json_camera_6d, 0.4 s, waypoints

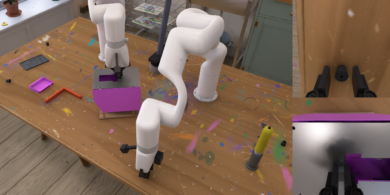R -125 -111 1199, 0 74 68, -100 7 -7, 8. L 4 278 1027, 0 75 67, 40 -61 68, 34. Camera 928, 1 -75 -66
{"right": {"position": [-0.125, -0.111, 1.199], "rotation": [0.099, 0.673, -0.733, -0.995, 0.069, -0.071], "gripper": 0.008}, "left": {"position": [0.004, 0.278, 1.027], "rotation": [-0.918, -0.266, 0.294, 0.396, -0.612, 0.685], "gripper": 0.034}}

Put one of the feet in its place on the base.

{"right": {"position": [-0.128, -0.106, 1.196], "rotation": [0.100, 0.664, -0.741, -0.995, 0.063, -0.077], "gripper": 0.000}, "left": {"position": [0.004, 0.278, 1.029], "rotation": [-0.918, -0.265, 0.294, 0.396, -0.611, 0.685], "gripper": 0.000}}
